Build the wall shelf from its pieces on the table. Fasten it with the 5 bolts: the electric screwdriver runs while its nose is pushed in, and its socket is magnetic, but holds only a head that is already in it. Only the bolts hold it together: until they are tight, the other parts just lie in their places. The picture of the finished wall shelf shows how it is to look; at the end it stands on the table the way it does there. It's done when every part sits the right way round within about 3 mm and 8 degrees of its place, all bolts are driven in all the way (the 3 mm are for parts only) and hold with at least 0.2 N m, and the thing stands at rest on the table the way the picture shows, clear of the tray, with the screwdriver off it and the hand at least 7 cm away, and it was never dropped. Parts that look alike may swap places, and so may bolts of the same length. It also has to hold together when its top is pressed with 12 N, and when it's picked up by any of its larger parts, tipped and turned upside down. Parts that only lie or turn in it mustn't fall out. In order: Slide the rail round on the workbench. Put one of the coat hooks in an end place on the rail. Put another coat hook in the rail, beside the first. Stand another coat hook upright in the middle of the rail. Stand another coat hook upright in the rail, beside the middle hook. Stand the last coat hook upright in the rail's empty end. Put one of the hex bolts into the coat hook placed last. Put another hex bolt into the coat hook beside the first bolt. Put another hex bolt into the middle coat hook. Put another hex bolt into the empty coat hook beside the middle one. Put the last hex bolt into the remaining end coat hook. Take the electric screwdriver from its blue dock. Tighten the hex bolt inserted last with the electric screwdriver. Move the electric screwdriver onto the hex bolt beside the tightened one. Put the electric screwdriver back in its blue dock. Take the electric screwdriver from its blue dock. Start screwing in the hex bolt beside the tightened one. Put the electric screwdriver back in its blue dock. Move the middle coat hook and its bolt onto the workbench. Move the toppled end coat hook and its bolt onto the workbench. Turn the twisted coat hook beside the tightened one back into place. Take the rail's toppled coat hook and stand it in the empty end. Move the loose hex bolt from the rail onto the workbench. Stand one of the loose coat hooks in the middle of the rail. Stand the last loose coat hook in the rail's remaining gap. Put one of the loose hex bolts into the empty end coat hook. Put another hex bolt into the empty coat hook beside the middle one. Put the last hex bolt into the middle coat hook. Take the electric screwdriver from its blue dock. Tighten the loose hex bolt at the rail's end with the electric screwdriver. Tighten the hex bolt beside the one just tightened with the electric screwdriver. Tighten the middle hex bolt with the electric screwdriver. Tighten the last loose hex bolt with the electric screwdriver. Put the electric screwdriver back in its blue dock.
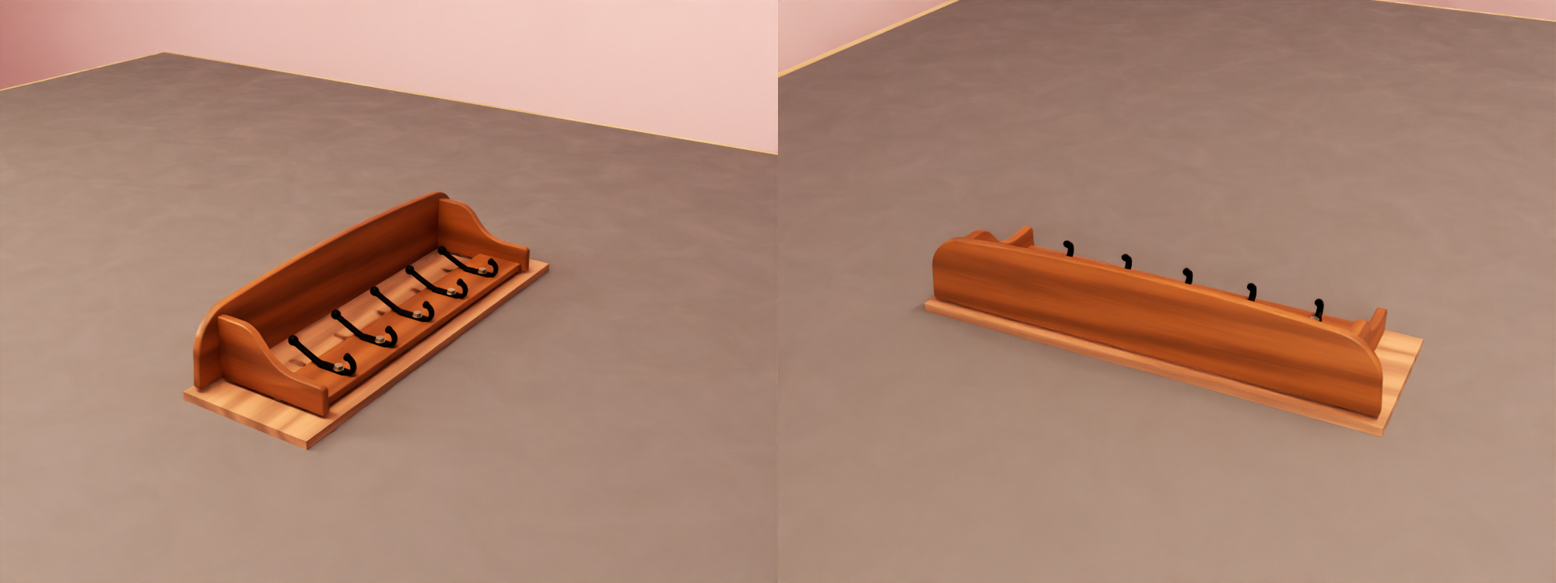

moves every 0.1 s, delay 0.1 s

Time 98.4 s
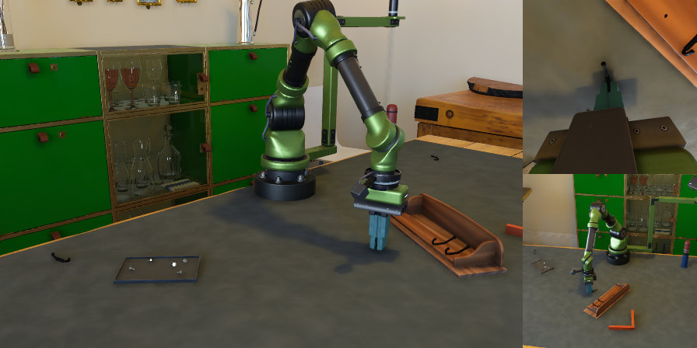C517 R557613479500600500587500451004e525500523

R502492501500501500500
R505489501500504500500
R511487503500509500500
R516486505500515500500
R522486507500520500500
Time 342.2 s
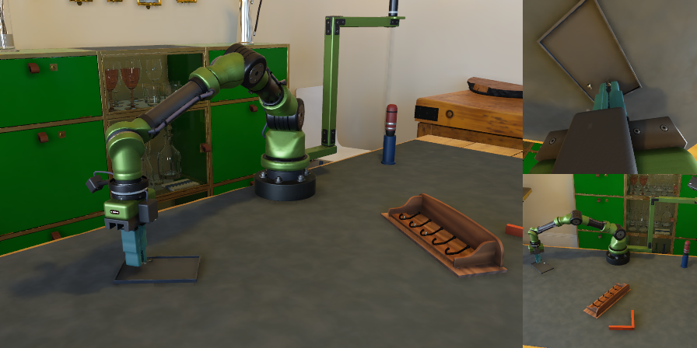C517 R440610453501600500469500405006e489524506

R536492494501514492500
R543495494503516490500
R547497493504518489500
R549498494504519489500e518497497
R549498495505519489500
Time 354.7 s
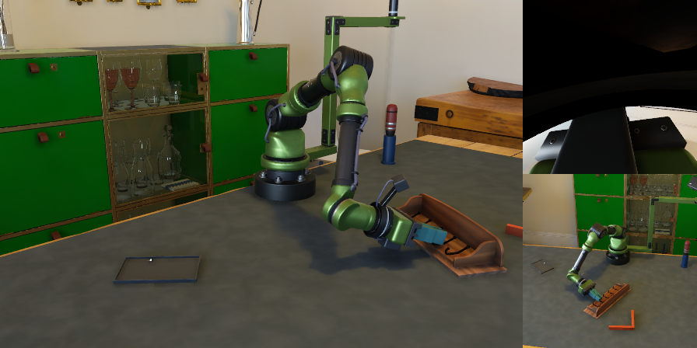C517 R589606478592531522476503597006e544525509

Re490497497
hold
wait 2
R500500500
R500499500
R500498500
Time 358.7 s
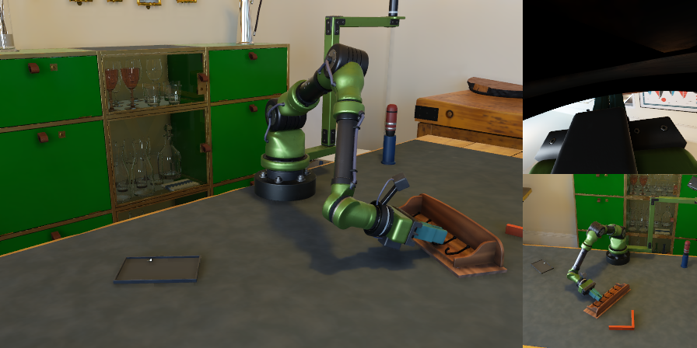C517 R589606478592532522476503597006e541523509

R500501500498500499500
R500502500
hold
hold
R500502500
hold
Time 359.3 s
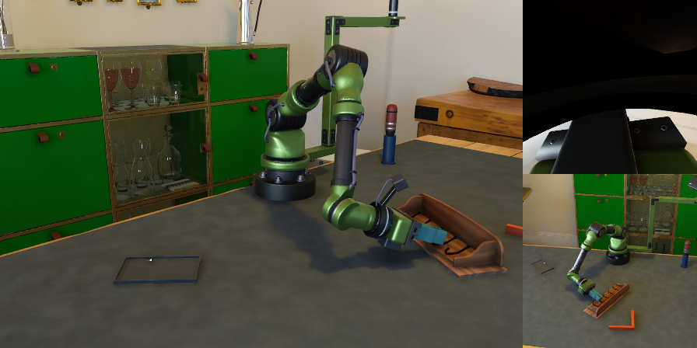C517 R589606478593531522476505597006e541524509

hold
hold
Re489497497
hold
hold
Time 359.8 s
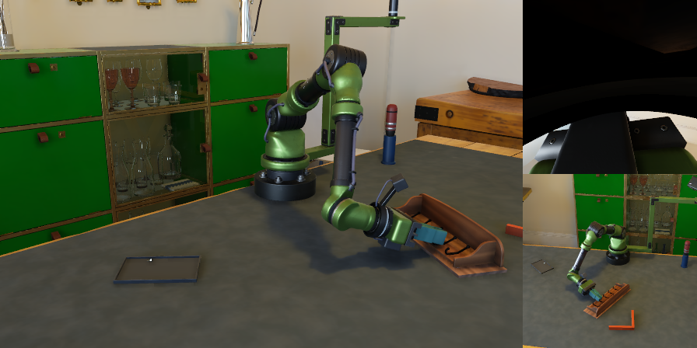C517 R589606478593531522476505597006e539523508

hold
R500501500
R500499500
hold
hold
hold
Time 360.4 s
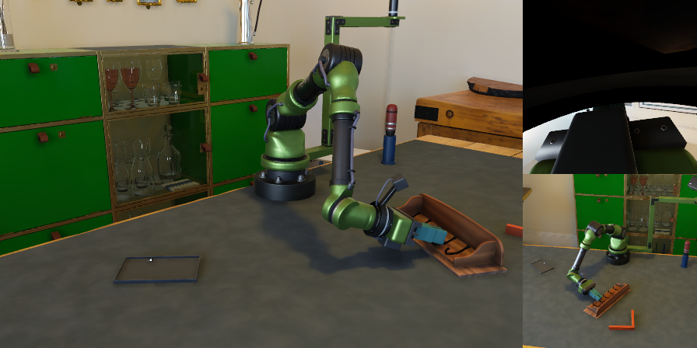C517 R589606478592531522476505597006e538523508

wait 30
R499500501500500499500
R499500502499500498500
hold
R500501501
hold
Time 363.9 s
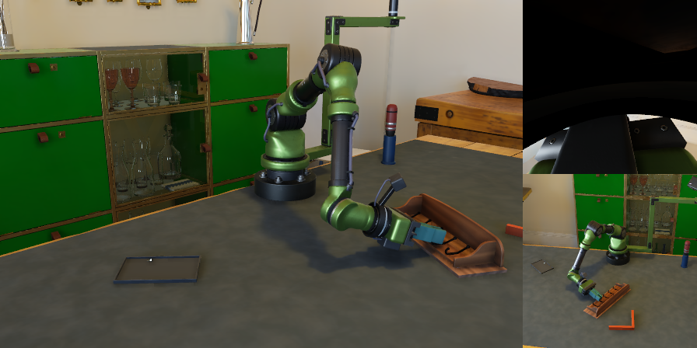C517 R588606478593530521476506597006e537523508

R500501500
hold
hold
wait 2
Re491499497
hold
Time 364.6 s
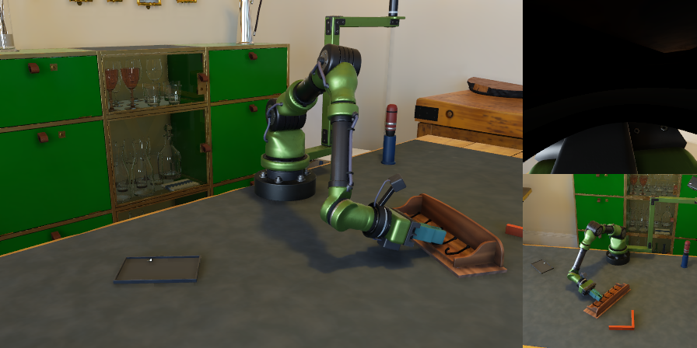C517 R589606478593530521476506597006e537523508

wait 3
R499500500
R499499500
R500499500
hold
hold
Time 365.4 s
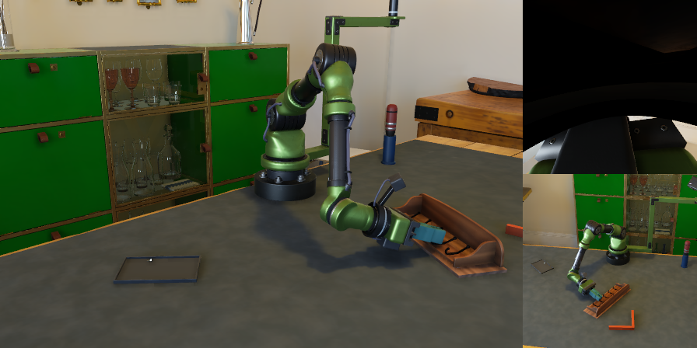C517 R588606478593530521476506597006e535522507

hold
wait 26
R500500499501500500500
R500499499503500501500
R500500499
R500501499
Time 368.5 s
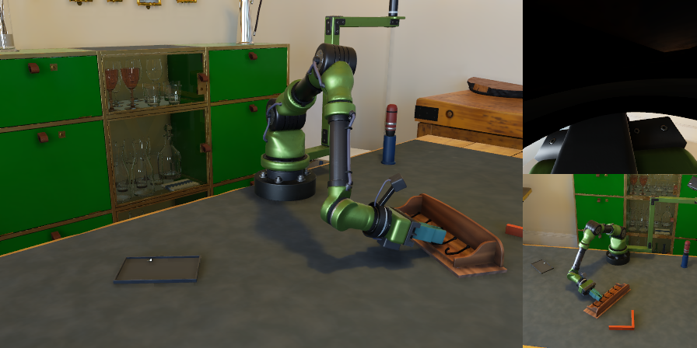C517 R588606478593530522476504597006e535522507

hold
R500501500
R500501500
hold
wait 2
Re492499498
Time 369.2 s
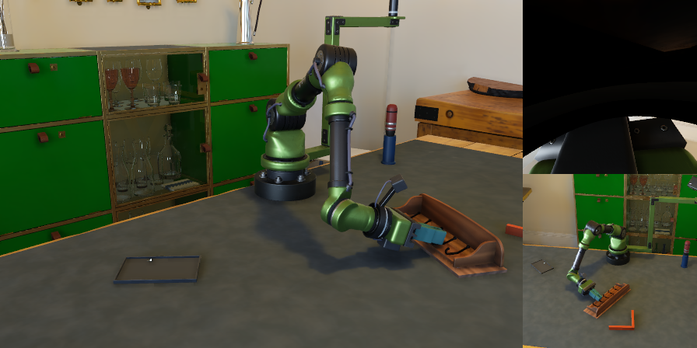C517 R588606478593530522476504597006e535523507

hold
hold
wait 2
R500499500
R500498500
hold
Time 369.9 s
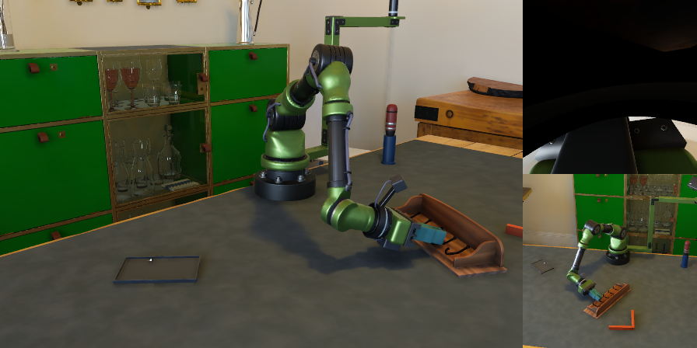C517 R588606478593530522476504597006e533523506

hold
hold
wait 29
R501500500501500501500
R502501500502500501500
R501501500501500501500
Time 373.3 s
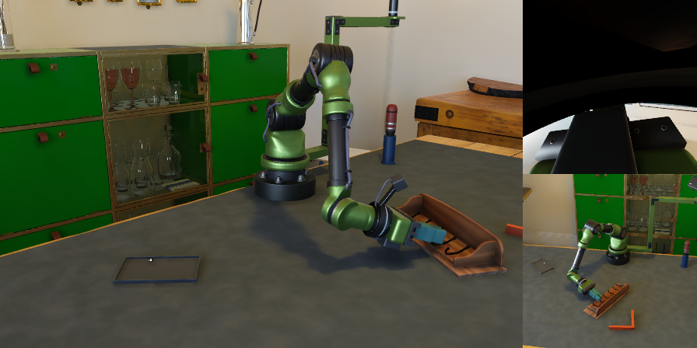C517 R589606478593531522476503597006e534522507

R500502500
hold
R500501500
hold
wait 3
Re494500498
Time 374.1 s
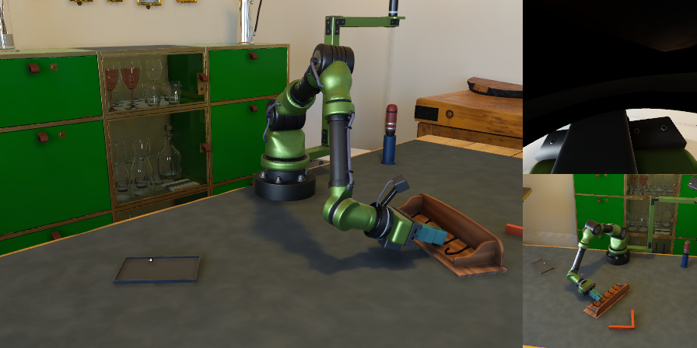C517 R589606478592531523476502597006e534523507

hold
hold
hold
R500501500500500500517
hold
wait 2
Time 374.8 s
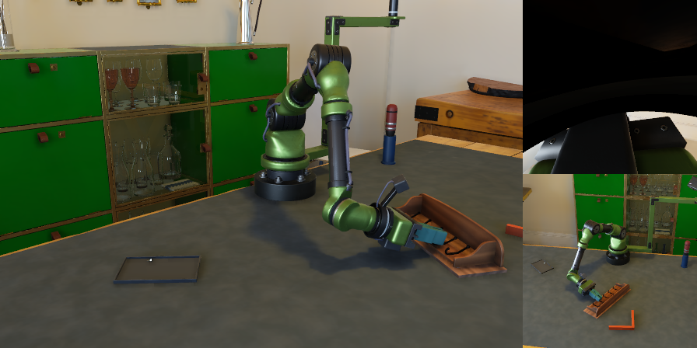C517 R589606478592531523476501597006e532523506

hold
hold
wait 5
Re495499499
hold
hold
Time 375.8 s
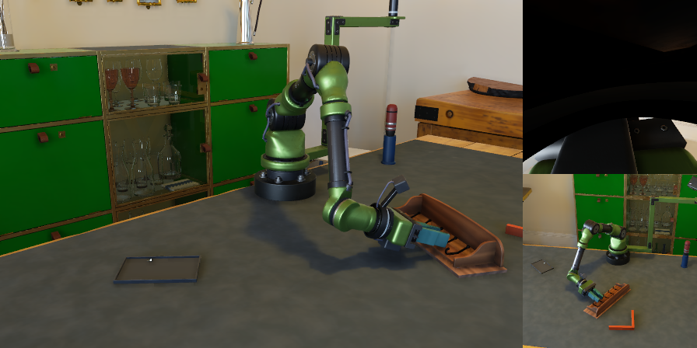C517 R589607478592531523476501597023e532523506

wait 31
R500498500
R500496500
R500493500
R499489500499500500500
R493487499497499501500
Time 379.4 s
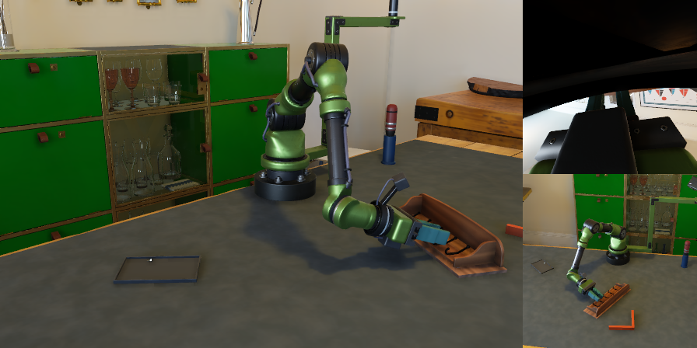C517 R589605478592531523476502597023e531521506

R486488499494498503500
R478490498490498505500
R470492497487497506500
R462496496484495507500
R456500494482494508500
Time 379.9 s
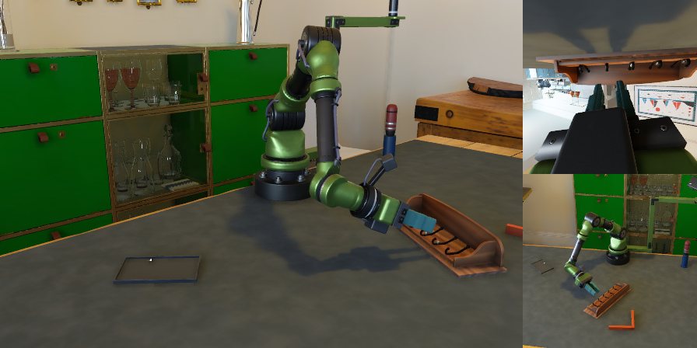C517 R579599477589540520472514595023e527513511

R452502493482493509500
R451503493482493510500
R451503493483493510500
R450503492485493510504
R449504491486493511500
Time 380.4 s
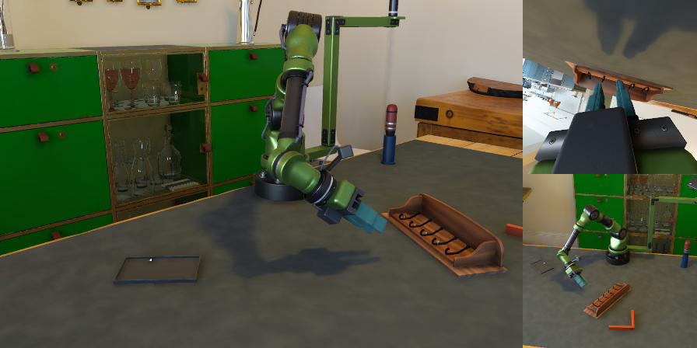C517 R553600473578561513456539581023e518506515

R450504491487492511500
R451503491489492511500
R452503491490492511500
R451503491490492511500
R451503491490492511500
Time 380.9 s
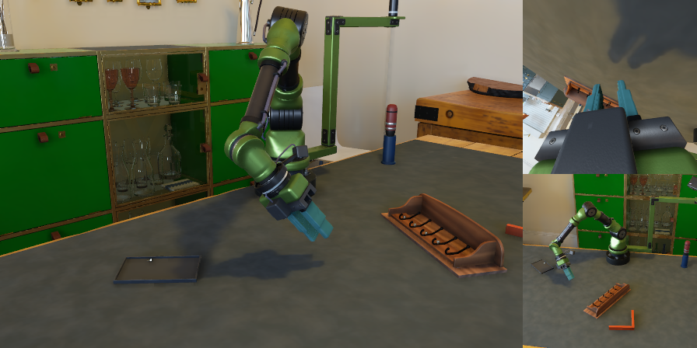C517 R525602467563578507436546562027e511504517

R451503491492492512500
R451503490493492512503
R452503490493492512500
R451503490494491512500
R451503490495491512500
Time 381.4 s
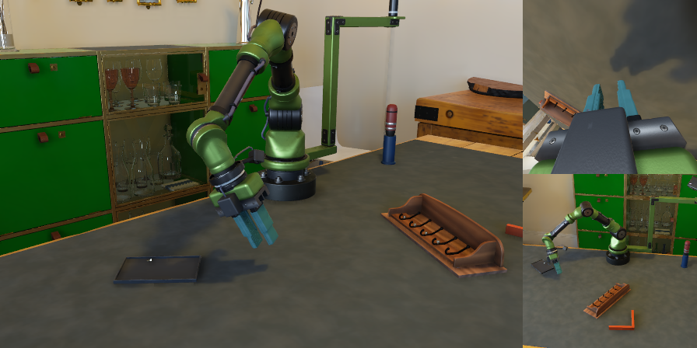C517 R497603462544590502419539543027e505506515

R451504491496491512503
R451503491496491512496
R450503491497491512500
R451503491498491512500e492516489
R452503491499491512506e495520487
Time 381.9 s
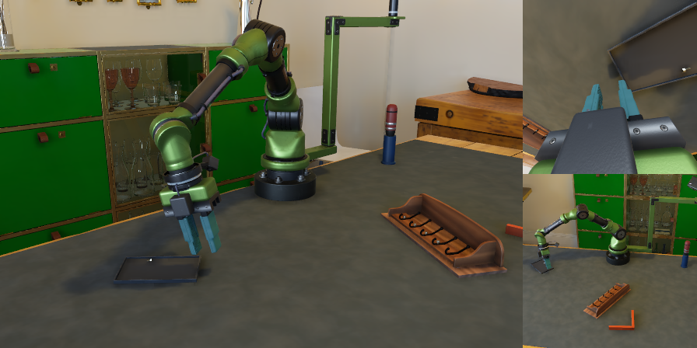C517 R470605456522598500406521525030e498512511

R457504491499492511500
R462505492499493509500e495519489
R470504494499494508500
R479504495500496506500
R486503497500498504500
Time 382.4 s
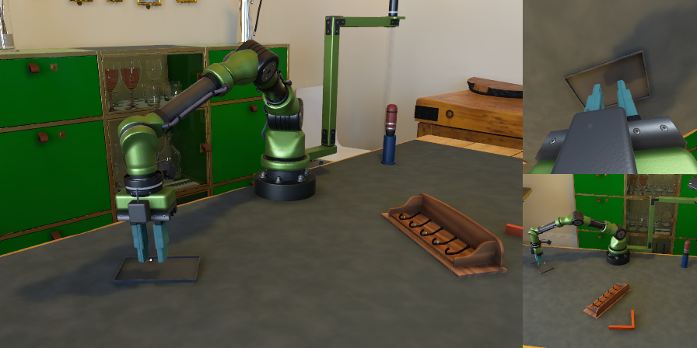C517 R448607451504600500401504510026e494523505

R494503498
R498502499500499501500
R499501500
R500500500500500500500
hold
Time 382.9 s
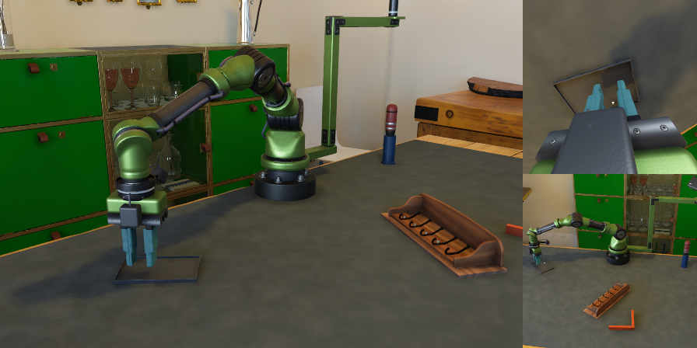C517 R443608450500600501400500507026e493525504

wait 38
R500500502500500500495
R500501505
R501501508500500500491
R501502512
R501502515
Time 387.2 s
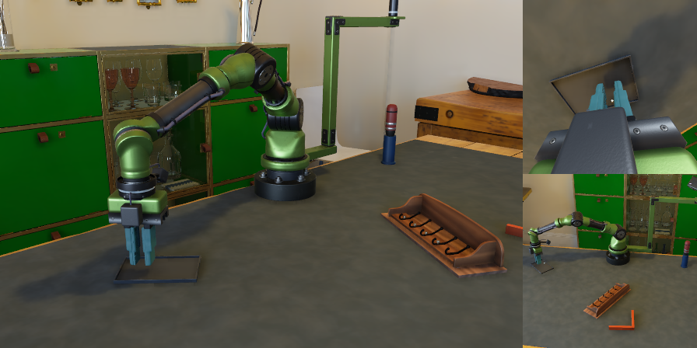C517 R443608452500600501400500508017e493523505

R502503516
R502504514
R501505511
R500505506
R500505502
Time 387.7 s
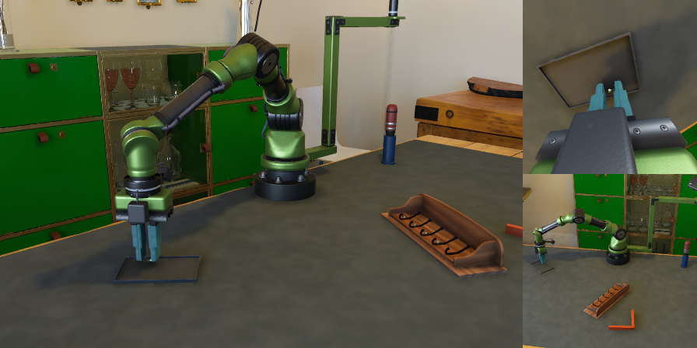C517 R444610460500600501400500508017e495518508

R500505501
R500504501
R500503500
R500502500
hold
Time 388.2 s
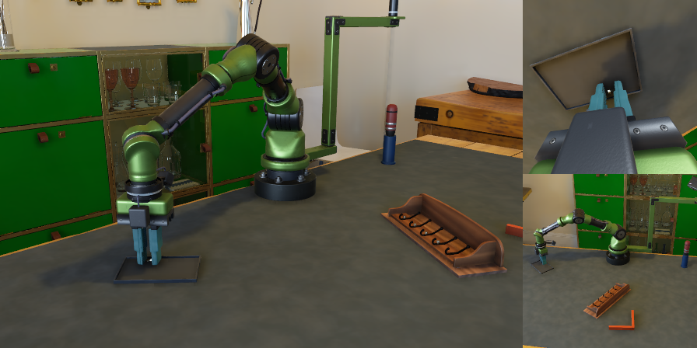C517 R444613461500600501400500508017e495519507

R500501500
hold
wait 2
Re490495506
hold
hold
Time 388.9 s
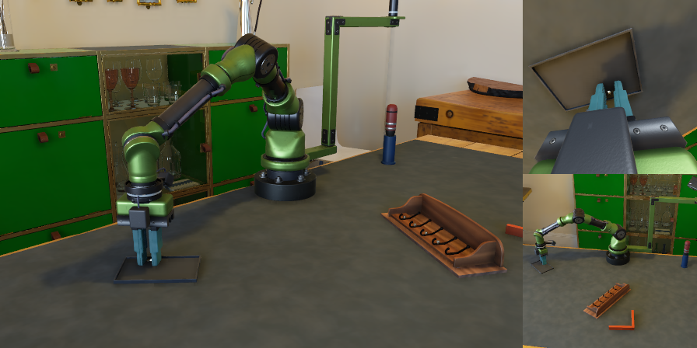C517 R444613461500600501400500508017e493518508

R500500500500500500492
hold
hold
hold
hold
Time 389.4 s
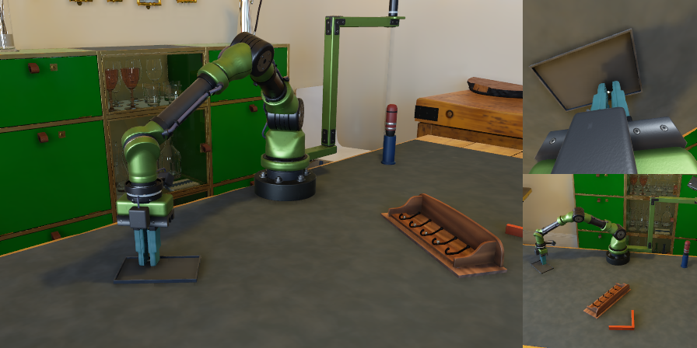C517 R444613461500600501400500508011e492518509

R500500500500500500497
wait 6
R500499499
R499498498
R499498497
R500500497
R500502498
R500502499500500500508
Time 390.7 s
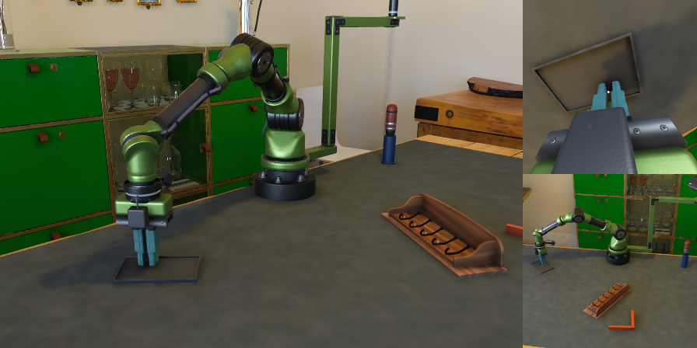C517 R444613459500600501400500508011e492519508

R500501499
hold
hold
R500500500
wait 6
Re491496506
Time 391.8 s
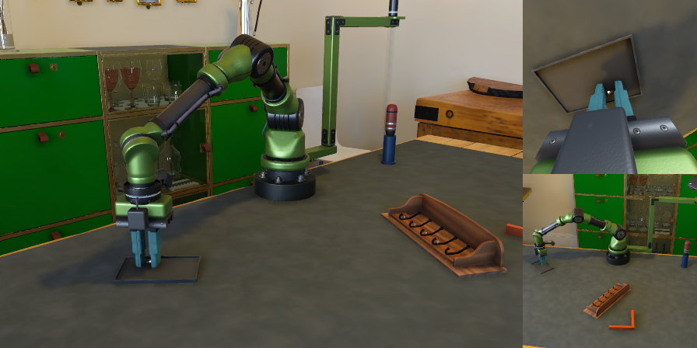C517 R444613459500600501400500508019e492519508

hold
hold
hold
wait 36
R500499500
R500497500500501500500
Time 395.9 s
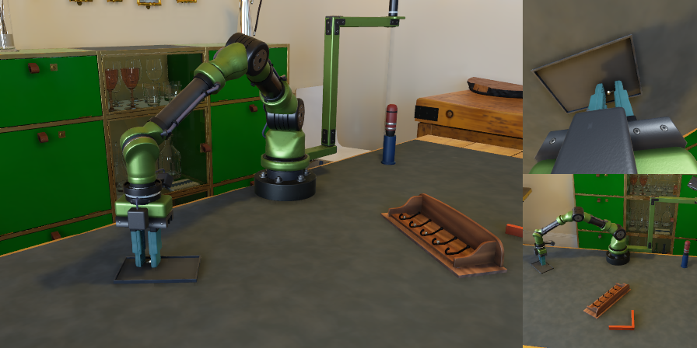C517 R444613459500600501400500508019e490518509

R499496500500504500500e507501497
R498495500500509500504e510503494
R496495501500515500500e511505493
R495495501500521500503e511506493
R494495501500527500500
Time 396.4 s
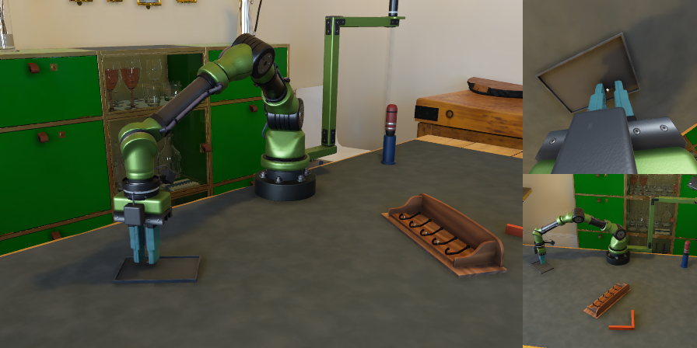C517 R443611459500600501402500521019e493519508

R492496502500532500505
R491497502500535500500
R491498501500536500503
R491499501500537500500
R492499502500537500500
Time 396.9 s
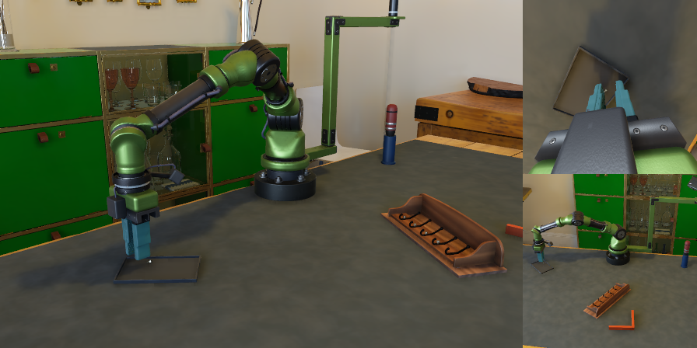C517 R439609460500600501433500574025e495523505

R492499502500535500500
R492499501500533501500e503511494
R493499501500528501500
R495499501500522500504
R496500501500515500500
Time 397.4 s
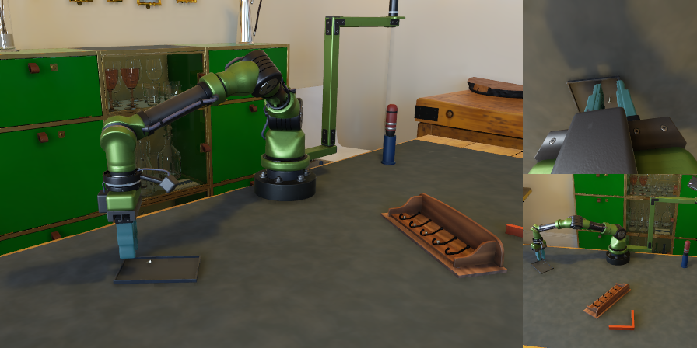C517 R434608461500600500491500600025e496528502

R498500501500509500500
R499500500500504500497
hold
hold
R500500501500500500507
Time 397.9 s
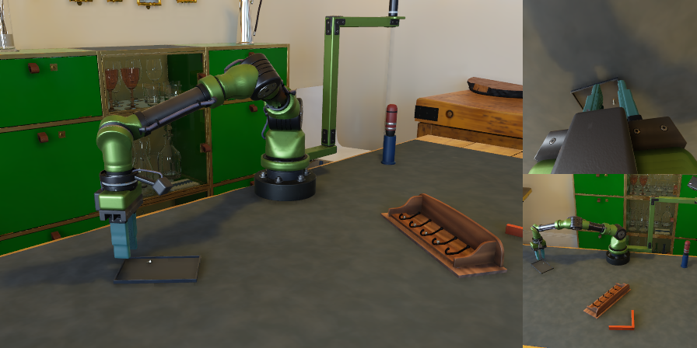C517 R433608461500600500507500600029e496529502

hold
R500500500
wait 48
R501500500500500500494
R505500499
R510501498500500500487
R516501498500501500500
